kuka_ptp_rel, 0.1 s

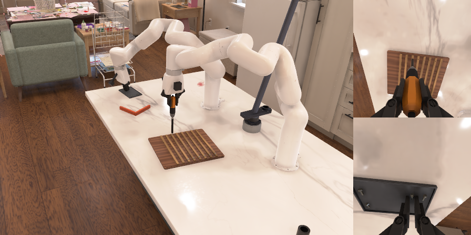R joints -21 45 -27 91 10 56 -65, 461 -750 791, -22 -4 -97, 27 -96 -2, 9. L joints 29 22 24 92 -9 67 -35, 441 -106 976, 1 -2 -100, -100 0 -1, 27. Camera 1141 1253 1740, -41 -77 -49, -89 46 2

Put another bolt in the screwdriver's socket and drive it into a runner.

R: GRIP(9.4)
L: PTP_REL {A1 -0.01, A2 -0.01, A3 -0.01, A4 0.22, A5 0.00, A6 -0.20, A7 0.01}
L: GRIP(1.1)
